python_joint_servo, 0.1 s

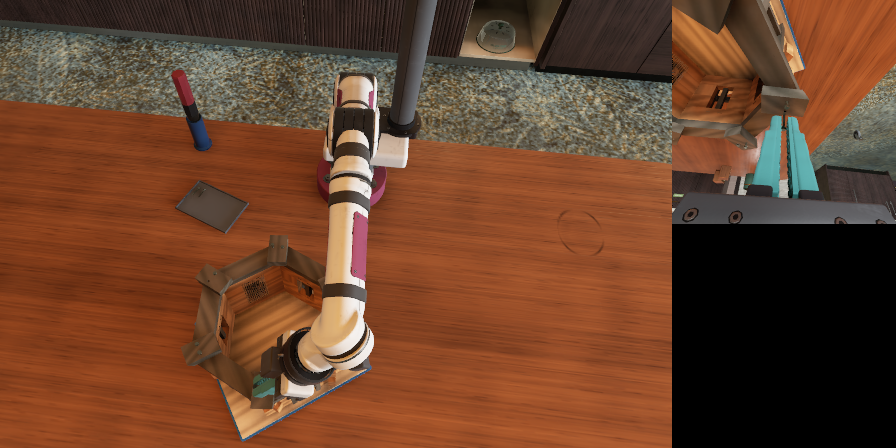R joints -4 52 50 -57 91 65, 556 -84 209, 9 -48 -87, 99 14 2, 6. Camera 707 46 936, -53 -6 -85, -12 99 0
arm.servo_j([-0.062, 0.914, 0.866, -0.998, 1.589, 1.140])
arm.gripper.move(0.006)

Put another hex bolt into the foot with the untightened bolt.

arm.servo_j([-0.063, 0.913, 0.872, -0.996, 1.581, 1.146])
arm.gripper.move(0.000)
